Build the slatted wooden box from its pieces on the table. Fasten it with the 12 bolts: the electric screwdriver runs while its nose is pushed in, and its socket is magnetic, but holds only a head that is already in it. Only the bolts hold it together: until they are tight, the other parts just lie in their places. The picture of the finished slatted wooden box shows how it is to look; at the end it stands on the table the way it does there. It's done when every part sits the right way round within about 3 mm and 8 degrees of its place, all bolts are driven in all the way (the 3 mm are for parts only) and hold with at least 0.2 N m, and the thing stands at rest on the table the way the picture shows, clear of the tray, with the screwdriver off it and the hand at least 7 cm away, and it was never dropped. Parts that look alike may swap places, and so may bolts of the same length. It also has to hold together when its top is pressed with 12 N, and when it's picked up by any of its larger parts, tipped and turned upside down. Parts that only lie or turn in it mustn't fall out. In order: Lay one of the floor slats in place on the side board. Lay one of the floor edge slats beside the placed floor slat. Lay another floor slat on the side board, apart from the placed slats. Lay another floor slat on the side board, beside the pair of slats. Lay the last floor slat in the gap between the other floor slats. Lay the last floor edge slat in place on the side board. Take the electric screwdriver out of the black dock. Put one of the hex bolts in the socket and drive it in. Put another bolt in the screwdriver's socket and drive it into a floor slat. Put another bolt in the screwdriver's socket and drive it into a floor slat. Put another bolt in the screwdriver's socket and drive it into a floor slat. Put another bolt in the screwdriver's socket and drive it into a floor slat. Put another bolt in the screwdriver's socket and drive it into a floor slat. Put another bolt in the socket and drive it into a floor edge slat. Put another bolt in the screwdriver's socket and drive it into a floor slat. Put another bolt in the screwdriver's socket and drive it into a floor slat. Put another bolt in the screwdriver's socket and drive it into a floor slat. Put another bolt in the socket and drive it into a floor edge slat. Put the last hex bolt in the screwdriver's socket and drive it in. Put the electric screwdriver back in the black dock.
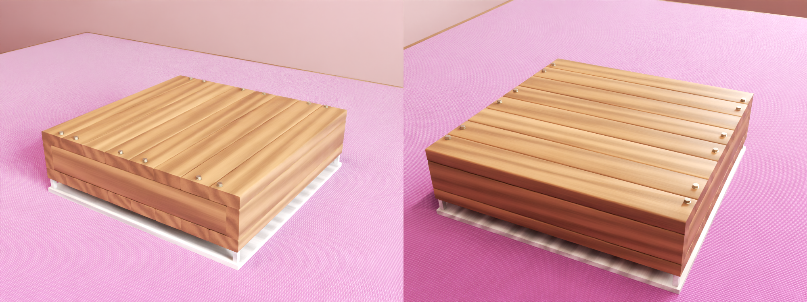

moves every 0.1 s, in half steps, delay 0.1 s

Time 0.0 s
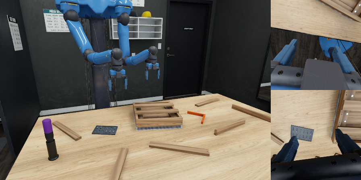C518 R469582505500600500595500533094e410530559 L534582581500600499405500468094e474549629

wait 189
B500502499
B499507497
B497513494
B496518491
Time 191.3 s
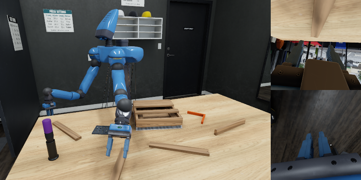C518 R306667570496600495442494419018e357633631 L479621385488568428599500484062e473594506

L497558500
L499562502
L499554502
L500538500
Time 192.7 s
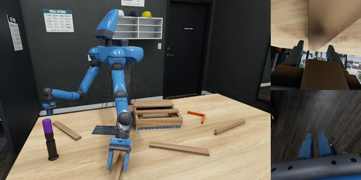C518 R306667570496600495442494419018e357633631 L478638385488568428599500484055e472596506

L500500500500500500460
L502500501500500500490
L500500500500500500490
L500500500500500500490
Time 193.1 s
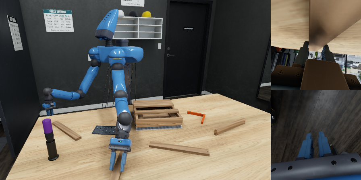C518 R306667570496600495442494419018e357633631 L478638385488568428599500484037e472596506

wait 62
L500496500
L500490500
L500480500
L500468500
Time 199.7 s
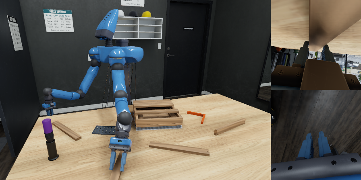C518 R306667570496600495442494419018e357633631 L478635385488568428599500484037e472596506

L500460500
L500458500
L499466502
L500476500
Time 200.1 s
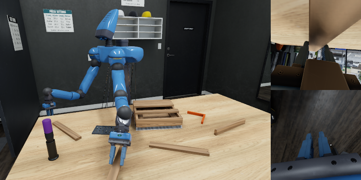C518 R306667570496600495442494419018e357633631 L478628385488568428599500484037e472595506

L500484500
hold
hold
hold
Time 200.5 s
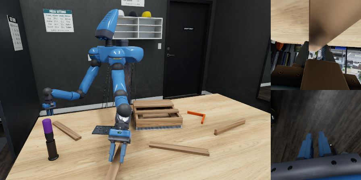C518 R306667570496600495442494419018e357633631 L478626385488568428599500484037e472595506

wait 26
R499492502 L502492501
R499482502e498488499 L502480501e500488500
R500470500e500472500 L500468500e500472500
R502460501e502458501 L500456500e500458500
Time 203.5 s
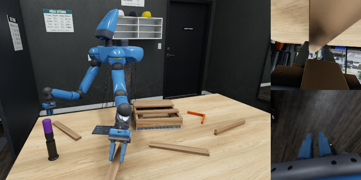C518 R306664570496600495442494419018e357630631 L478624385488568428599500484037e472592506

R502450501e502450501 L500448503e499450502
R500444500e500442500 L500442503e499444502
R500436500e502432501 L500436500e499436502
R500432500e503424503 L500432500e500428503
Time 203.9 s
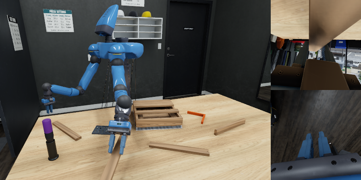C518 R306653570496600495442494419018e356620631 L478612385488568428599500484037e472580505

R500432500e503416505 L500432503e499422504
R500432503e507408508 L500432503e499420507
R500436503e508404512 L500434503e498418509
R502440501e512400514 L499438504e498418512
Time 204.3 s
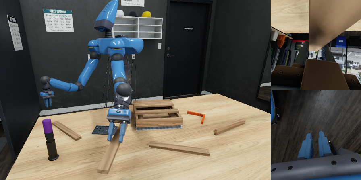C518 R306636570496600495442494419018e355608629 L478595385488569429599500484037e473567504

R502446501e513402516 L499446504e497422513
R502454504e513404516 L499454504e496430515
R502464504e513412516 L499466504e497440516
R502476504e513426516 L499478504e497452516
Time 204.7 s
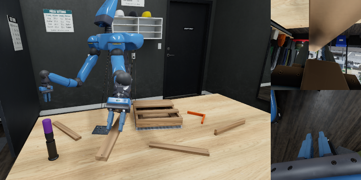C518 R306626570496600495442494419018e355598629 L478586385488569429599500484037e473557504

R502490501e513444516 L499490504e497466513
Re510462513 Le498478512
L500498503
hold
